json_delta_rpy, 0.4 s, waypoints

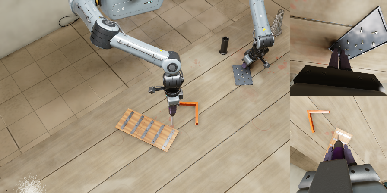R 533 28 248, 0 0 -100, 98 -17 0, 34. L 258 566 28, -29 -9 -95, 30 -95 0, 10. Base. Camera 1356 -250 1563, -57 11 -81, 28 96 -7

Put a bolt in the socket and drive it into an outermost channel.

{"right": {"position": {"x": 0.1, "y": 0.0, "z": 0.9}, "rotation": {"roll": 0.0, "pitch": -0.2, "yaw": 0.1}, "grip": 0.00}, "left": {"position": {"x": -0.6, "y": 0.1, "z": -10.1}, "rotation": {"roll": 0.0, "pitch": 0.0, "yaw": -1.3}}, "base": {"forward": -0.1, "left": 0.2, "turn_left": 0.0}}
